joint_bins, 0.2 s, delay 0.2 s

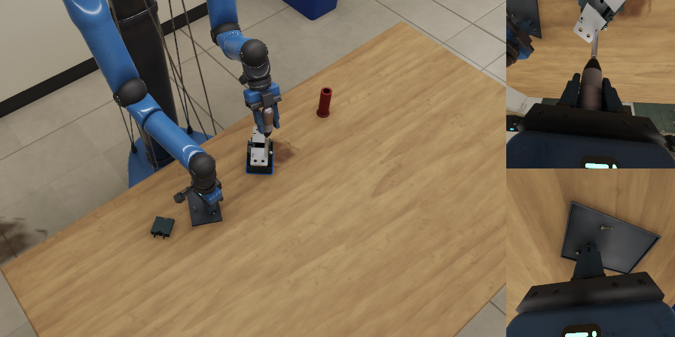R joints -5 15 69 1 -84 -88, 522 -172 15, 0 2 -100, -100 -4 0, 3. L joints -20 9 116 -3 -97 4, 532 58 245, 45 -12 -88, 26 96 0, 39. Torso joints 742. Base. Camera 1242 -577 1359, -45 37 -81, 64 77 -1

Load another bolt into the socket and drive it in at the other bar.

128 128 128 128 128 128 1 128 127 127 128 130 128 3 128 128 128 128
